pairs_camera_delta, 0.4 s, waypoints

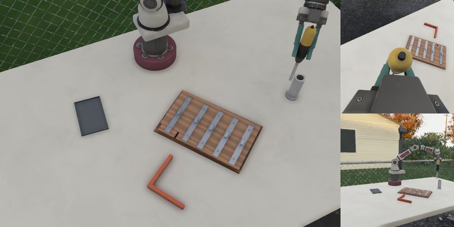R 408 -183 1115, -18 95 25, -97 -22 14, 32. Camera 1071, 0 -56 -83

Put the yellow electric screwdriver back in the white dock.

position x=+42 y=-16 z=+7 rotation rx=+3.8 ry=-1.0 rz=-3.5 grip=-32
